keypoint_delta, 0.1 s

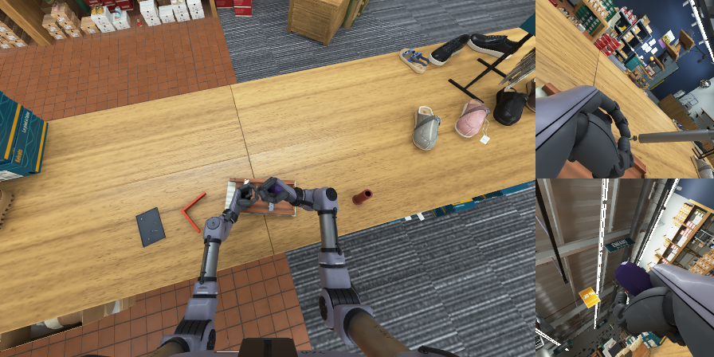R -34 580 156, -83 -19 -53, -39 -48 79, 0, tips 35 64 103, 21 39 66, 5 38 66, -11 34 62, -26 31 59. L -39 778 245, 93 12 33, 35 -13 -93, 0, tips 16 -40 108, 21 -51 110, 5 -44 67, -12 -41 59, -27 -39 54. Base. Head 0 69. Camera 1645, 0 93 36, 100 0 0

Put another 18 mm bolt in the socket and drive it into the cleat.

R500499501499501499499501499t500501499i499506493m502509491r501508492l500509488 L502501503500501500500500500t502497499i500504497m500500499r500500500l500500499 B500500500
